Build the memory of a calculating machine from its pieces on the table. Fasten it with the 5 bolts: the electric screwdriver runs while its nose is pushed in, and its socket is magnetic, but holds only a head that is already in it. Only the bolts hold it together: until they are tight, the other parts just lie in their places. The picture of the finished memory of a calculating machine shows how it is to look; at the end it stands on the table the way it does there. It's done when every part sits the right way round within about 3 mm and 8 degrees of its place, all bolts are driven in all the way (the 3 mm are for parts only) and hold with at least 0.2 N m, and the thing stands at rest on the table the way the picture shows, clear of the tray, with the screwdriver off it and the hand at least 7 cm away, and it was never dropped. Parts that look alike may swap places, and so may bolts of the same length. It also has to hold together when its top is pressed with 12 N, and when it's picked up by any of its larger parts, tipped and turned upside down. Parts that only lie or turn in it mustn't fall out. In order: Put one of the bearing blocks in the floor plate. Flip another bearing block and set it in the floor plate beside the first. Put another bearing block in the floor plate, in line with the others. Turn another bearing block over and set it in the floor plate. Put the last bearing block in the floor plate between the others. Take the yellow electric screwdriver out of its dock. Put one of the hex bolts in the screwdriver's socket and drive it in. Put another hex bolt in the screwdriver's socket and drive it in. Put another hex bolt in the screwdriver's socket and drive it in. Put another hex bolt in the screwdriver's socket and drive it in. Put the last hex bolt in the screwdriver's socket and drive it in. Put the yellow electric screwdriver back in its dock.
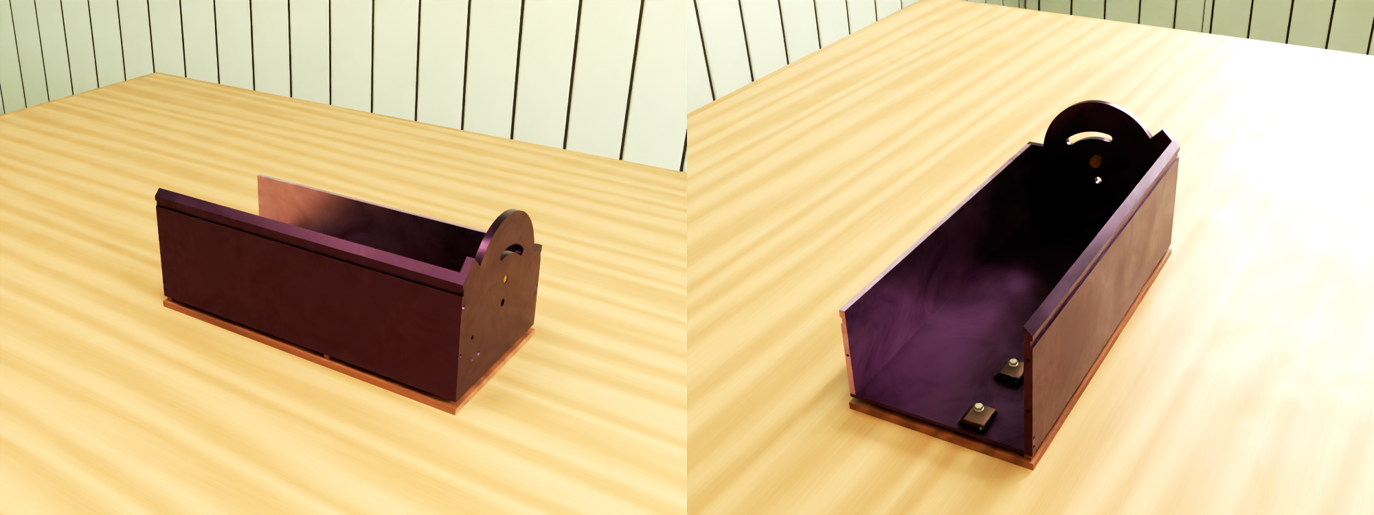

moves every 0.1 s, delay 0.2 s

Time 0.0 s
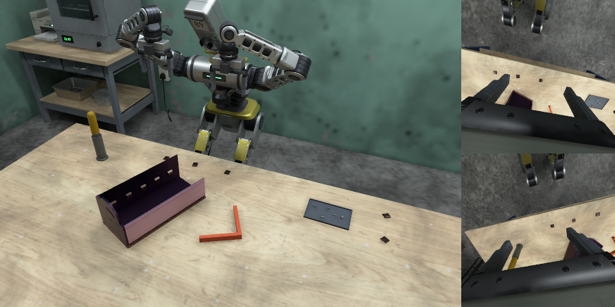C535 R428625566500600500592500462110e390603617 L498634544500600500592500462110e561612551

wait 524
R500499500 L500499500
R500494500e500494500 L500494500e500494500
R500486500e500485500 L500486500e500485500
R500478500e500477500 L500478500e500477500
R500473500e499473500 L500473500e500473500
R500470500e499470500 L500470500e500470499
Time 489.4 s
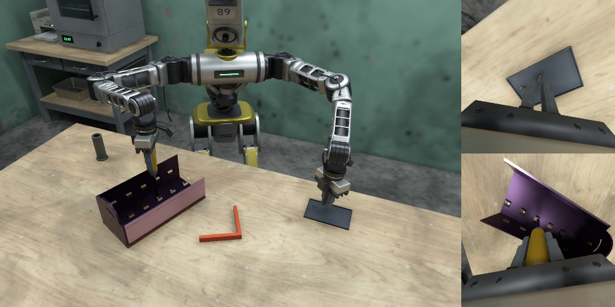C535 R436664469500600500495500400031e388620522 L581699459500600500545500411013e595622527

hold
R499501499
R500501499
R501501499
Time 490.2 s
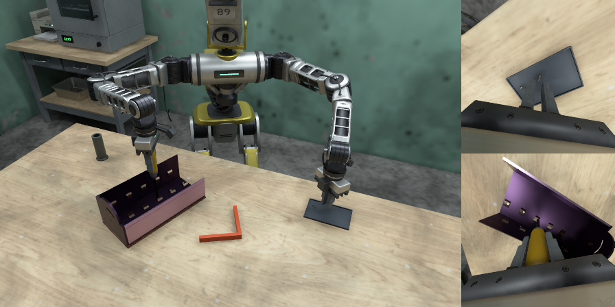C535 R436665469500600501495501400031e388620522 L581699459500600500545500411013e595622527

hold
R499501500
R499501500
R499501499
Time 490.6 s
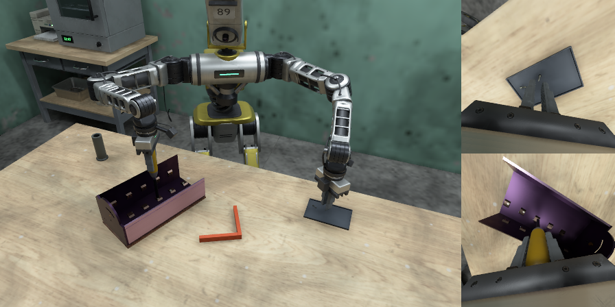C535 R436665469500600500495500400031e388620522 L581699459500600500545500411013e595622527

R500501499
R501500500
hold
R501500501
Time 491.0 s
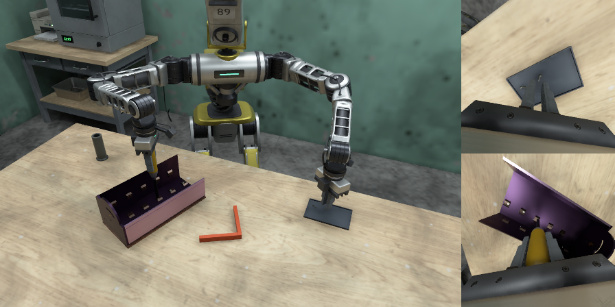C535 R436665469500600500495500400031e388620522 L581699459500600500545500411013e595622527

R500500501
R499500501
R499500500
hold
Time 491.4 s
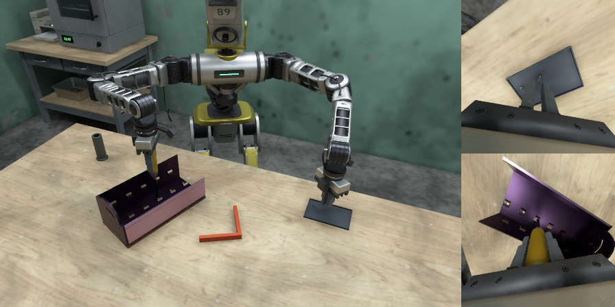C535 R436665469500600500495500400031e388620522 L581699459500600500545500411013e595622527

R500501499
hold
R500500500
hold
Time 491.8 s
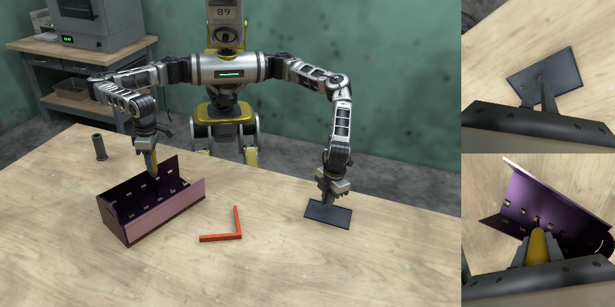C535 R436665469500600500495500400031e388620522 L581699460500600500545500411013e595622527

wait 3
Re506537495
Le500499500
Re503519498
hold
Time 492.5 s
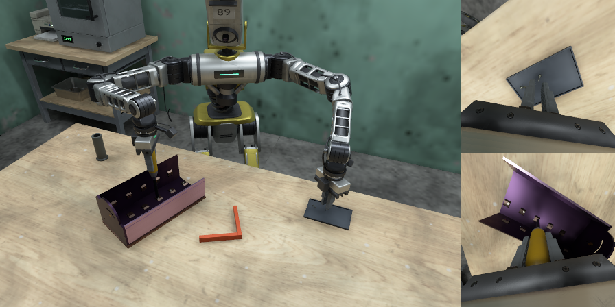C535 R436666469500600500496500400031e389628521 L581699460500600500545500411013e595623527

hold
hold
hold
hold
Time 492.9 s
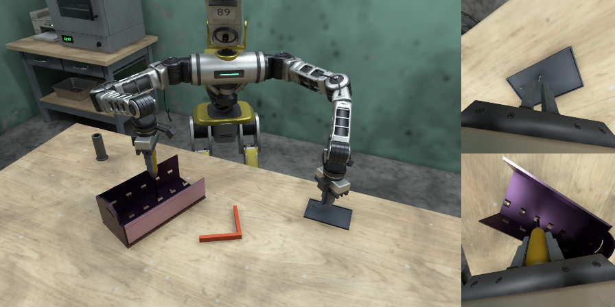C535 R436665469500600500495500400031e390630521 L581699459500600500545500411013e594622527

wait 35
R500501500
R500504500
R500505500
R500506500
hold
R500506500
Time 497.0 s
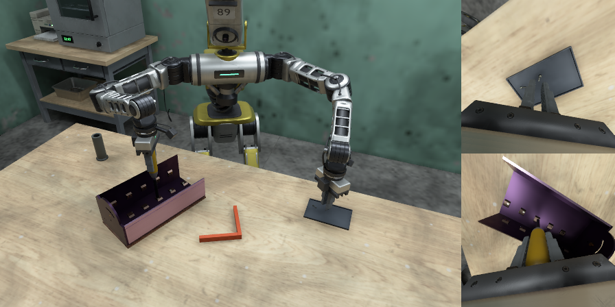C535 R436666469500600500495500400031e390630521 L581699460500600500545500411013e595622527

R500506500
R500506500
R500506500
R500507500
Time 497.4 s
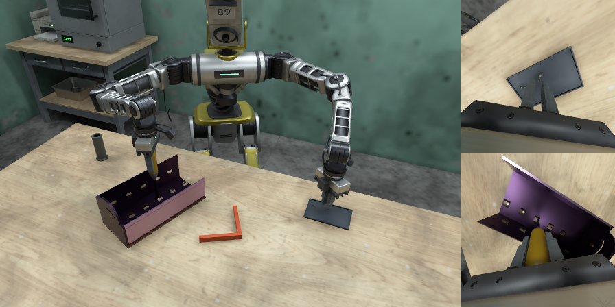C535 R436666469500600500495500400031e390630521 L581699460500600500545500411013e595622527

hold
R500507500
L500500499
R500507500
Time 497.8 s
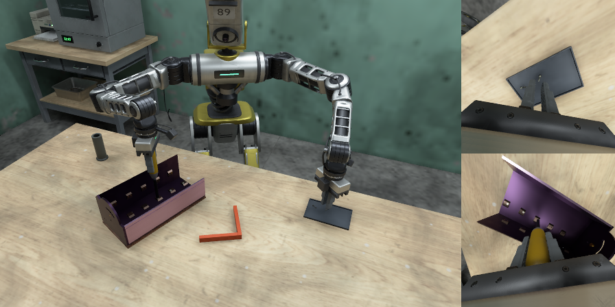C535 R436667469500600500495500400031e390630521 L581699460500600500545500411013e595622527

hold
R500507500
R500508500
hold
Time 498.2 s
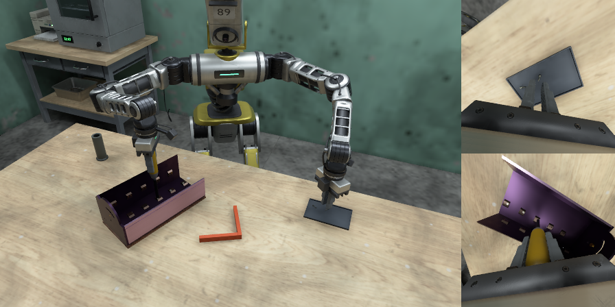C535 R436667469500600500495500400031e390630521 L581699459500600500545500411013e594622527

R500507500
hold
R500507500
hold
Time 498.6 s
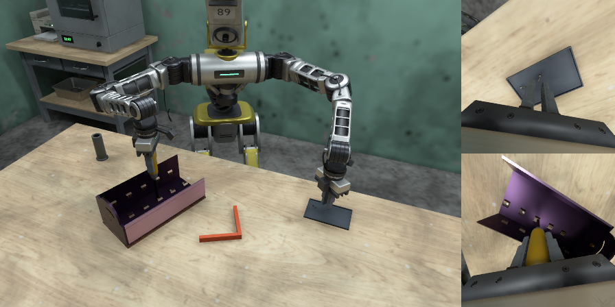C535 R436667469500600500495500400031e390630521 L581699459500600500545500411013e594622527

R500508500
hold
hold
R500507500
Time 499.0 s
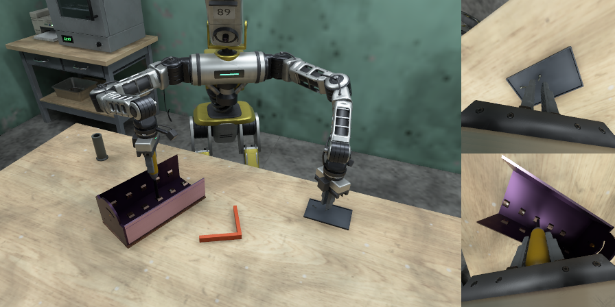C535 R436667469500600500495500400031e390630521 L581699460500600500545500411013e594622527

hold
R500507500
hold
R500508500
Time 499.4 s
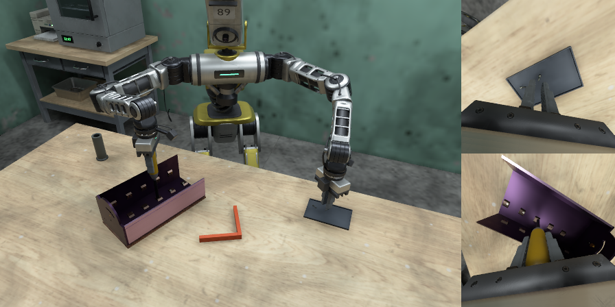C535 R436667469500600500495500400031e390630521 L581699459500600500545500411013e594622527

hold
hold
R500507500
hold
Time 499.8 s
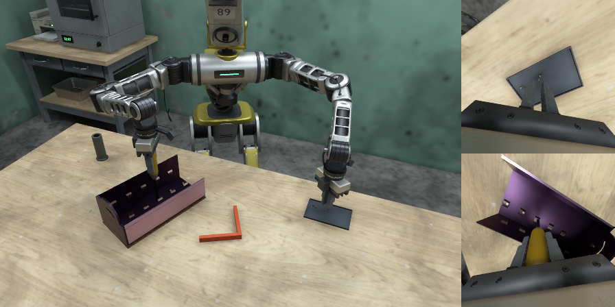C535 R436667469500600500495500400031e390630521 L581699460500600500545500411013e594622527

R500507500
hold
R500508500
hold
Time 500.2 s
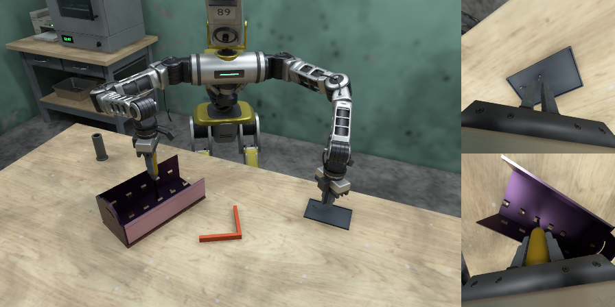C535 R436667469500600500495500400031e390630521 L581699459500600500545500411013e594622527

hold
hold
R500507500
hold
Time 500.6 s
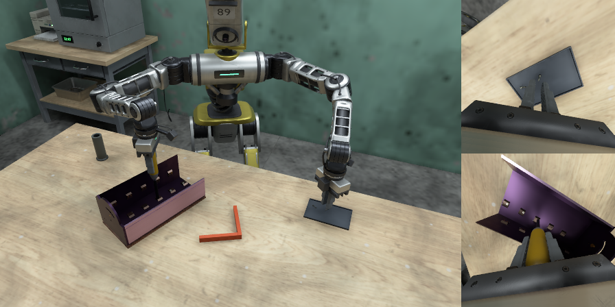C535 R436668469500600500495500400031e390631521 L581699460500600500545500411013e594622527

R500507500
hold
R500508500
hold
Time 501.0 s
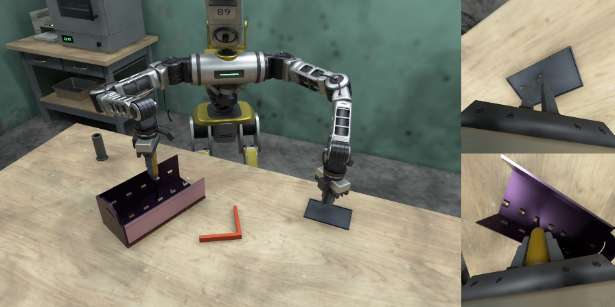C535 R436668469500600500496500400031e390631521 L581699459500600500545500411013e594622527

R500508500500501500500
hold
hold
hold
hold
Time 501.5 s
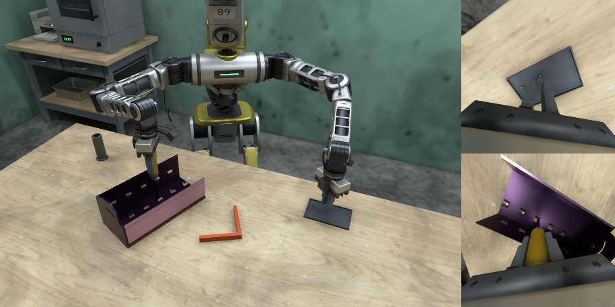C535 R436668469500600500495500400031e389631521 L581699460500600500545500411013e594622527

Re504521499
hold
hold
hold
hold
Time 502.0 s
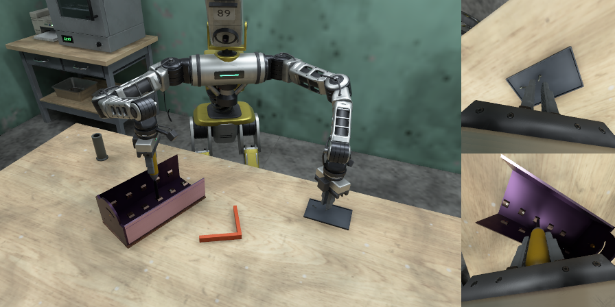C535 R436668469500600500495500400031e391635520 L581699460500600500545500411013e595623527

hold
hold
hold
hold
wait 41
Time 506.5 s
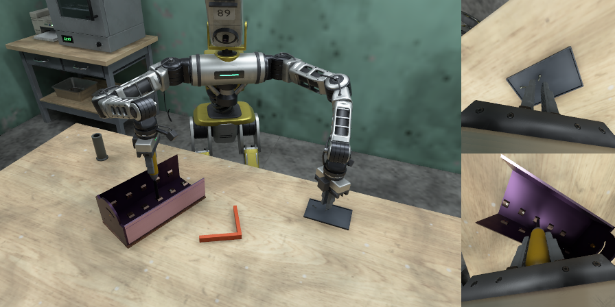C535 R436668469500600500495500400031e391635520 L581699460500600500545500411013e595623527

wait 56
R500506500 L500501500
R500502500 L500503500
R500496500e499493501 L500506499500499500500
R500491500 L500510498
R500488500e499488499 L499512498500499500500
R501482501e499485498 L499512500
